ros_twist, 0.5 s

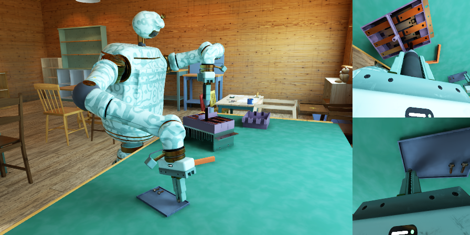R 513 -492 26, 17 -5 -98, -94 30 -18, 4. L 424 27 252, 0 -1 -100, 50 -87 0, 37. Base. Camera 800 -1144 445, -41 88 -23, 91 41 -1

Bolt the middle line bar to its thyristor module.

right_twist: {linear: {x: -0.016, y: 0.141, z: 0.070}, angular: {x: 0.10, y: -0.34, z: 0.94}}
right_gripper: {position: 0.000}
left_twist: {linear: {x: 0.050, y: -0.076, z: 0.080}, angular: {x: -0.01, y: 0.01, z: 0.38}}
left_gripper: {position: 0.027}
cmd_vel: {linear: {x: 0.000, y: 0.000}, angular: {z: 0.000}}
